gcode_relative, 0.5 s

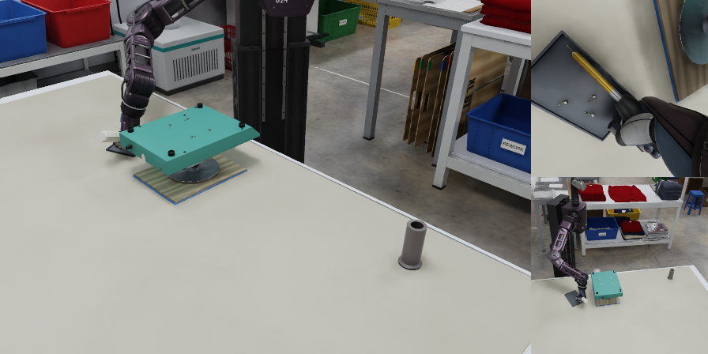R 294 -562 28, -39 -73 -57, 55 31 -78, 0, tips 29 53 86, 17 31 58, 5 30 58, -8 26 55, -18 25 53. Base. Camera 1664 -489 705, -83 22 -51, 25 97 1

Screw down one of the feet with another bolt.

G91 G1 X-3.2 Y11.4 Z0.2 A0.3 B0.0 C1.8 S0.0
M100 (ring) 0.6 0.1 -1.3
